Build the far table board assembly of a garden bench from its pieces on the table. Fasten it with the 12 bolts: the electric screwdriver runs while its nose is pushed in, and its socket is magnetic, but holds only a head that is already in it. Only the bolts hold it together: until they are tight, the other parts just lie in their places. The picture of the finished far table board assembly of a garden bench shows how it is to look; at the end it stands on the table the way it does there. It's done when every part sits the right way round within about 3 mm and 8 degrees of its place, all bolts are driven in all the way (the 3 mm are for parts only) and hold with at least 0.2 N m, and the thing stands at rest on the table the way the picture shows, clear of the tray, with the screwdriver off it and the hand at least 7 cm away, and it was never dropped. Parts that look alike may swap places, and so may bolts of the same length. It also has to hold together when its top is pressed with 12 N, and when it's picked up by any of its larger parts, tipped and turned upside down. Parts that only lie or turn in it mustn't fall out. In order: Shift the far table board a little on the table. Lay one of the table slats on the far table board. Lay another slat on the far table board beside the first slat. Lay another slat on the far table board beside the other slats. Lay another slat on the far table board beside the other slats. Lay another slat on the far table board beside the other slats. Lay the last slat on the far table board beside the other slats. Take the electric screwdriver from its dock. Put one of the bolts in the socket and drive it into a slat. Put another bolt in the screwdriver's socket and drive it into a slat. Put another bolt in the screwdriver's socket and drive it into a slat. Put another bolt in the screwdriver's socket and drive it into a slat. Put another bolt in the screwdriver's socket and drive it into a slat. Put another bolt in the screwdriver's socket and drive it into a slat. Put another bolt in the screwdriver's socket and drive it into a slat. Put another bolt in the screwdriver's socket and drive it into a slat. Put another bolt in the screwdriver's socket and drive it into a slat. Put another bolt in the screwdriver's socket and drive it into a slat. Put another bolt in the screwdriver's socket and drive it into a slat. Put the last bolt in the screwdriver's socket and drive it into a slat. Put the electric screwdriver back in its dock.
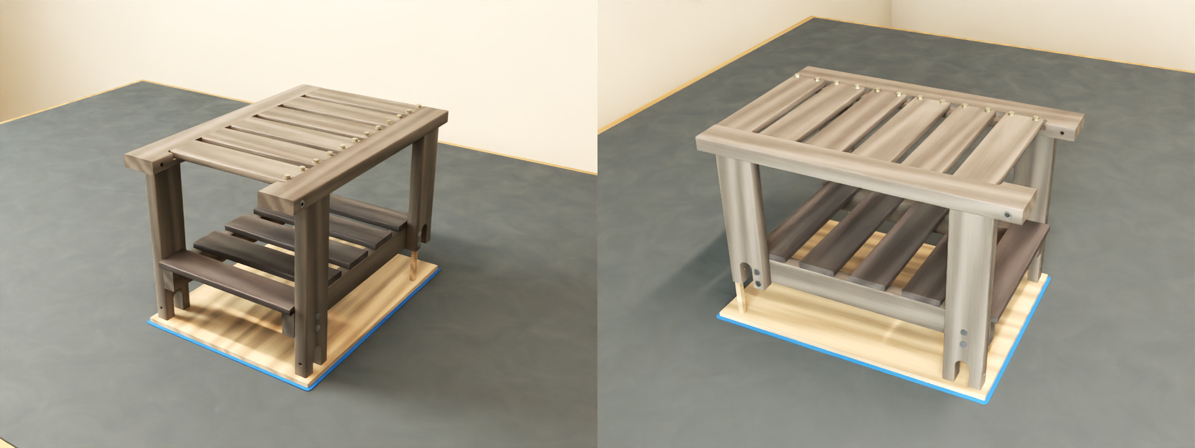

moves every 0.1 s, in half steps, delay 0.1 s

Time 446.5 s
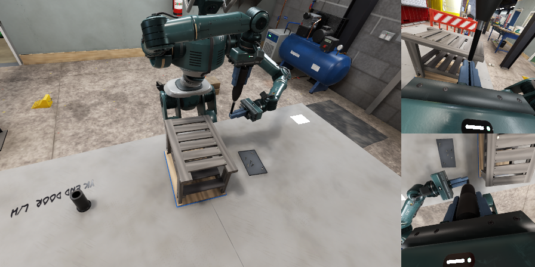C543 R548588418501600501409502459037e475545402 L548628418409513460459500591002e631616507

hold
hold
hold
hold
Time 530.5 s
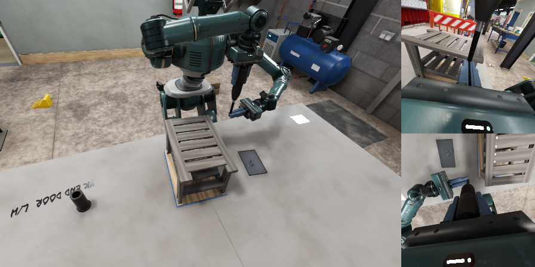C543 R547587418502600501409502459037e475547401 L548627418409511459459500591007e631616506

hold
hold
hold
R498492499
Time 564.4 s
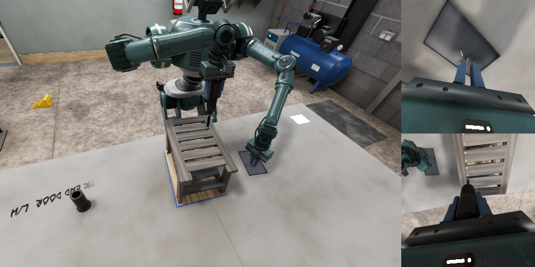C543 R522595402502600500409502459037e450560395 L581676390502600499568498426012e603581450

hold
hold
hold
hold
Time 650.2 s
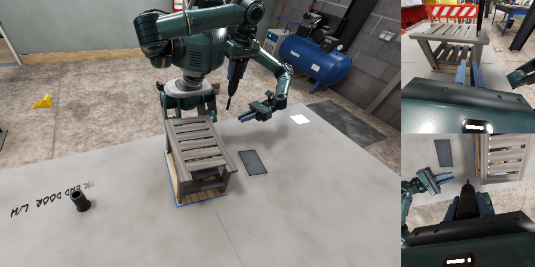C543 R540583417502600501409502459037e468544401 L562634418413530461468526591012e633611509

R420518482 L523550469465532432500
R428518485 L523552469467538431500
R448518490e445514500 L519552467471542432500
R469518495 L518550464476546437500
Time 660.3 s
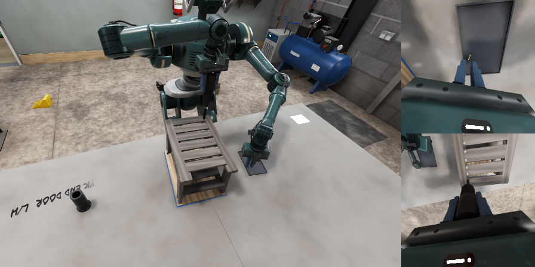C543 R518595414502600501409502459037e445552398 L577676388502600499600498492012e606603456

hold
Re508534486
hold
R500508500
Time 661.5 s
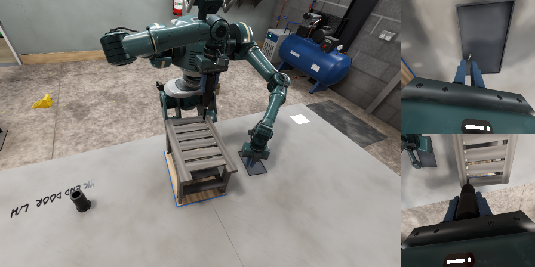C543 R519595414502600500409502459037e447557396 L577676388502600499600498492012e606603456

R500508500
hold
hold
hold
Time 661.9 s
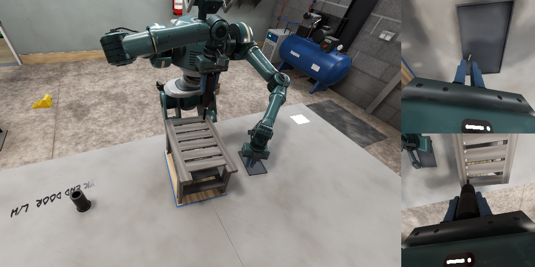C543 R519595414502600500409502459037e447557396 L577676388502600499600498492012e606603456

hold
hold
R500508500
hold
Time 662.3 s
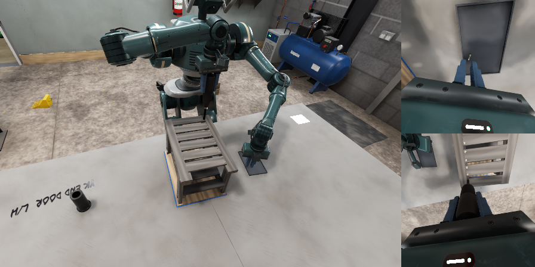C543 R519595414502600500409502459037e447557396 L577676388502600499600498492012e606603456

hold
hold
hold
R500508500
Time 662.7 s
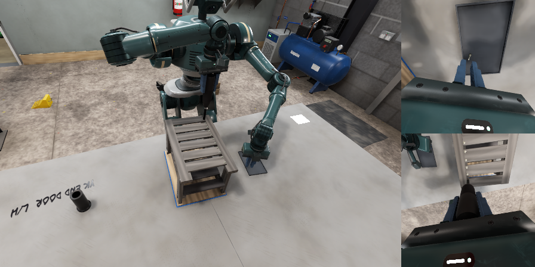C543 R519595414502600500409502459037e447557396 L577676388502600499600498492012e606603456

hold
hold
hold
hold
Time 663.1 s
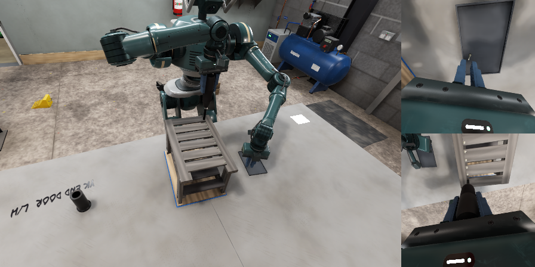C543 R519596414502600500409502459037e447557396 L577676388502600499600498492012e606603456

hold
R500508500
hold
hold
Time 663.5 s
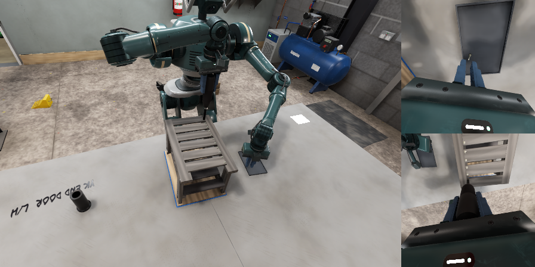C543 R519596414502600500409502459037e447557396 L577676388502600499600498492012e606603456

hold
hold
L500502500501500503500
R500508500 L501504503499502508500
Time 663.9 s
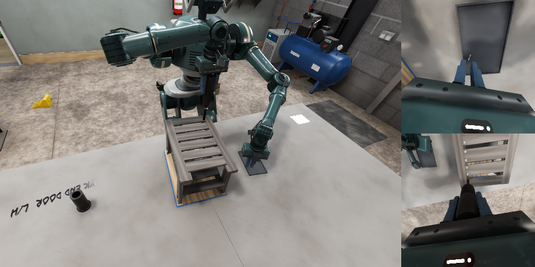C543 R519596414502600500409502459037e447557396 L577676388502600500600498491012e606603456

L501506507493504515500
L501510507493506516500
L500512504493504515500
L497512501496502509500
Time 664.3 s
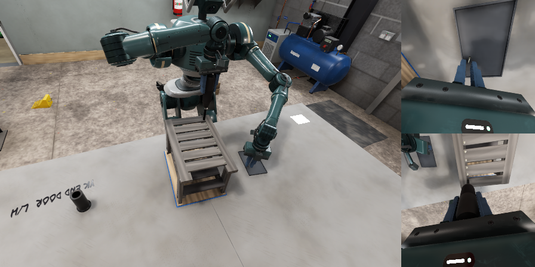C543 R519596414502600500409502459037e447557396 L578678389491600496599508488012e610605460

L498508499
R498508499 L500506500
hold
hold
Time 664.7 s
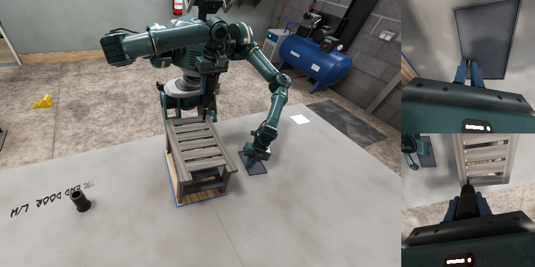C543 R518596414502600501409502459037e447557396 L577679389489599494599511487012e610606461

L502500501500500500495
hold
R500508500
hold
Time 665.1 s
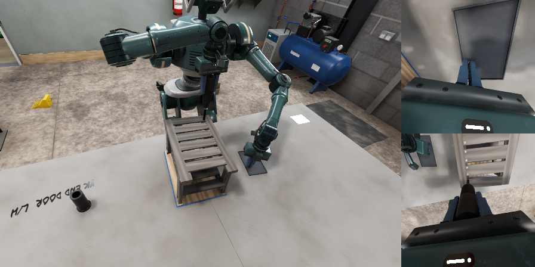C543 R518596414502600501409502458037e446557396 L577679389489599494599511487004e611606461

hold
L502502501
L505502504
L508502506
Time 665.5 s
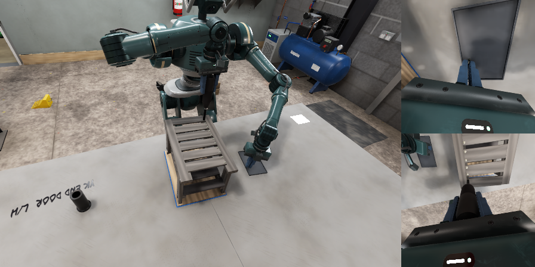C543 R518596414502600501409502459037e446557396 L578679389489599494599511487005e611607462

L507500503501500498500
L504500502505500489500
L500502500508500482500
L500504500507500484500
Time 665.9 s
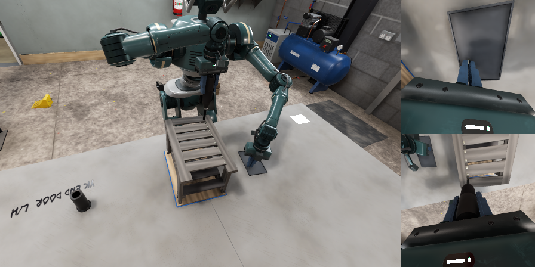C543 R519596414502600500409502459037e446557396 L579680390494600497599505488004e611606461

L502504501505500489500
L502504501502500495500
hold
hold
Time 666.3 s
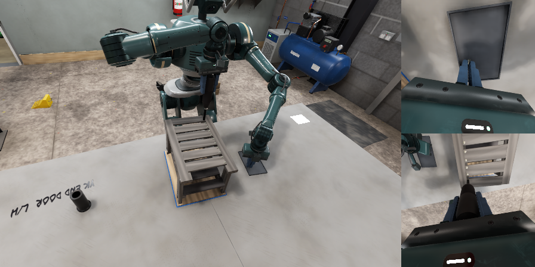C543 R518596414502600500409502459037e446557396 L579680390501600500599499488005e607605458

L500504500500500500495
hold
hold
hold
hold
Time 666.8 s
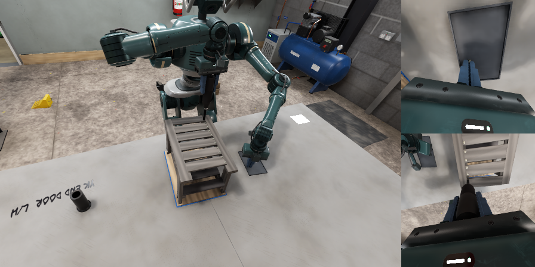C543 R518596414502600500409502459037e446557396 L579680390501600500599499488002e607605458

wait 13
R500504500 L502502501
R500498500 L502494501
R500492500 L502482501
R500484500 L498462504
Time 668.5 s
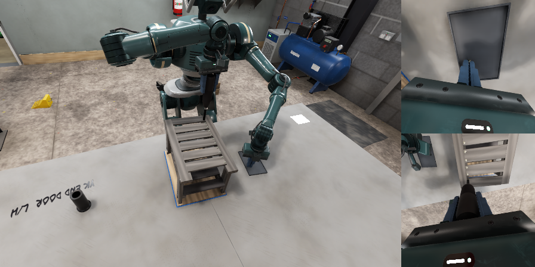C543 R519595414502600501409502459037e447557396 L579679390501600500599499488002e608605458

R500476500 L495448511498492505500
R504472502 L488436521494472519500
R516474503 L481434529492452533500
R540474505e534468507 L479440532493438545500
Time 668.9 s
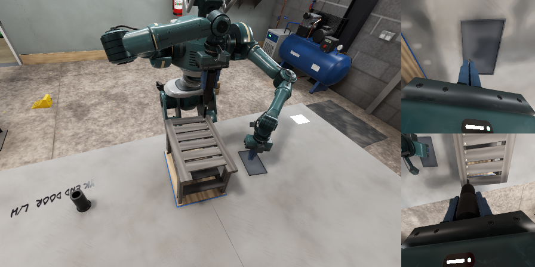C543 R519591414502600501409502459037e447555397 L577667394492600496600508502002e614601462

R560472507e551454514 L479446532497432551500
R575472509 L476446533501432555500
R581472510 L476446535507436558500
R581472510 L476446533512440560500
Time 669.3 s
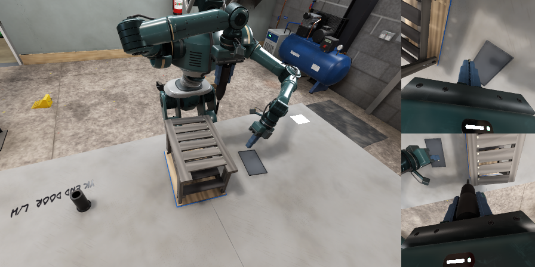C543 R533585416501600501409501459037e459548399 L574655402460590482576544548002e627602478

R570476510e566480519 L476446533518444563500
R555486509 L477444536523446565500
R537494506 L477442536528450565500
R517500501 L476442535531456567500e513506565
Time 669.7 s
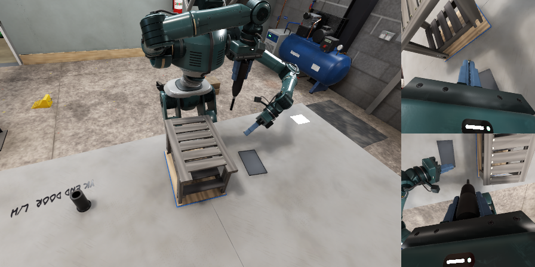C543 R547582418501600501409502459037e474544402 L569644410432567470522558579002e633606495

L474442534534464570500
R498502499 L470442533538468572500
L464446528539474570500
L451454517539480570500
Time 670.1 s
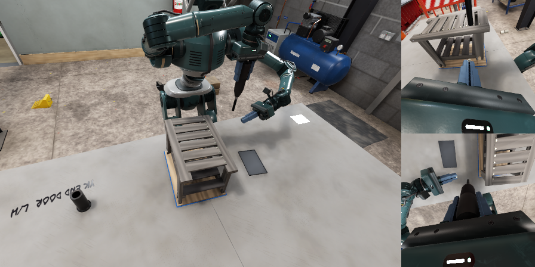C543 R549582418502600501409502459037e476544403 L563632418414535462473532591002e635608508

L443466505533488559500
L442484492519494535500
L454498486507498514500
L475504491
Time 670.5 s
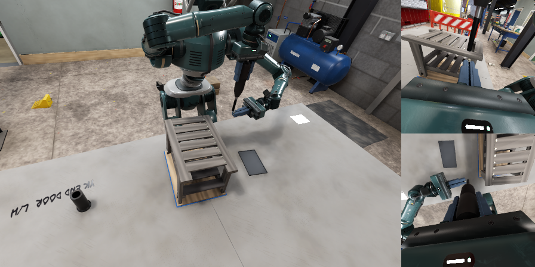C543 R549582418502600501409502459037e476544403 L550627419409511459459501591002e632615510

L491502496500500500500
hold
L498502499
hold
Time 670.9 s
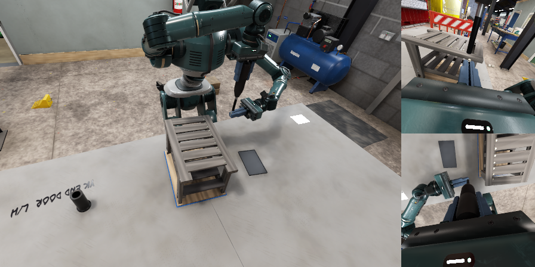C543 R549582418502600501409502459037e476544403 L548627418409511459459500591002e631616507

hold
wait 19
R499500502
R497508503
R496514505
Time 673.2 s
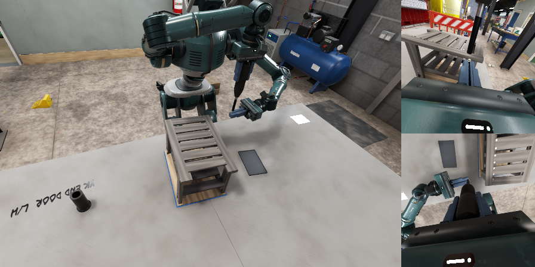C543 R548583418502600501409502459037e476544403 L548627418409511459459500591002e630617507

R496514505
R496514505
R497512501
R500508500
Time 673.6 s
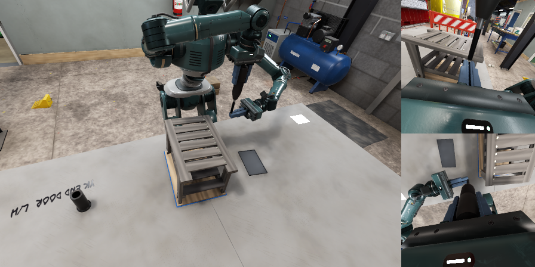C543 R548587419502600501409502459037e475546402 L548628418409511459459500591002e630617507

R500508500 L500496500
R500508500
hold
R498506499
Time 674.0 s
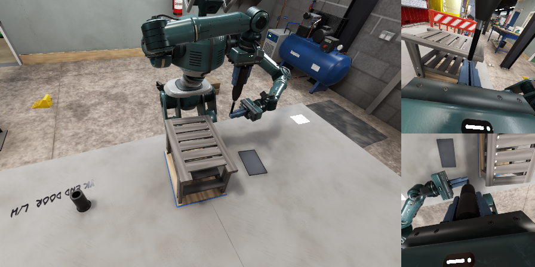C543 R548587419502600501409502459037e475547401 L548628418409512459459500591002e631616507

hold
hold
R500504500
hold
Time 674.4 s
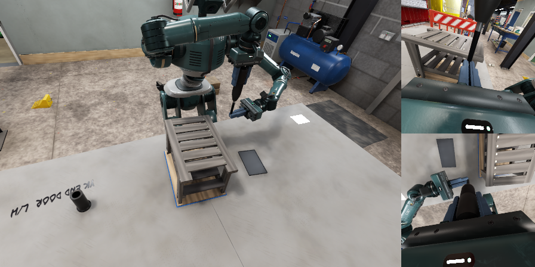C543 R548588418502600501409502459037e475547401 L548628418409512459459500591002e631616507

R500500500
R500498500
hold
R502500501
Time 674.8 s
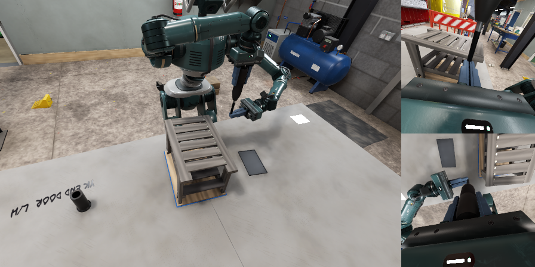C543 R548587418502600501409502459037e475547401 L548628418409512459459500591001e631616507

hold
L499498502
hold
hold
hold
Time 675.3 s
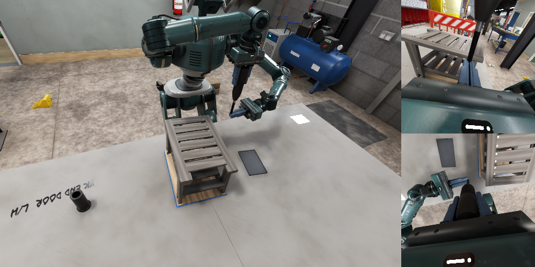C543 R548587419501600501409502459037e476547401 L548628418409511459459500591001e631616507

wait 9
R500498500
R500496500 L500498500499500502514
R500496500 L500500500500500500511
L500500500500500500500
hold
